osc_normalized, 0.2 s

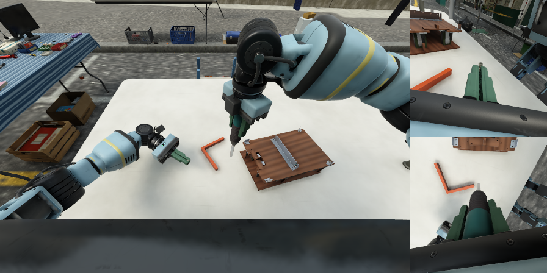R 436 -92 295, 0 -1 -100, -86 -50 0, 33. L 437 72 102, -50 -85 -14, -86 51 0, 2. Base. Camera 159 0 605, 62 0 -78, 0 -100 0

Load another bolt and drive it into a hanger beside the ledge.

[0.001, 0.287, 0.009, 0.000, 0.000, 0.000, 0.98, -0.005, -0.008, -0.001, 0.000, -0.005, 0.003, 0.94, 0.000, 0.000, 0.000]
